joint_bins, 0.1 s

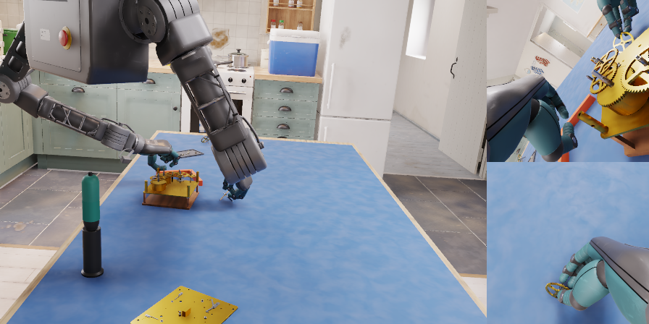R joints 17 26 -53 100 20 -73 126, 438 -41 42, 5 67 -74, 41 -69 -60, 11, tips 15 33 124, 24 60 126, 6 60 125, -10 40 66. L joints -21 45 -38 116 -56 -34 67, 381 200 59, 53 13 -84, -78 46 -42, 1, tips 18 -35 106, 18 -59 108, 6 -43 74, -10 -40 66. Torso joints 609. Base. Camera -583 -1103 567, 68 67 -28, 71 -70 6

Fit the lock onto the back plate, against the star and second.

128 128 128 128 128 128 128 14 128 131 128 128 125 128 128 125 128 128 128 128 128 128 128 128 128 128 128 2 128 128 128 128 128 128 128 128 128 128 128 128 128 128 128 128
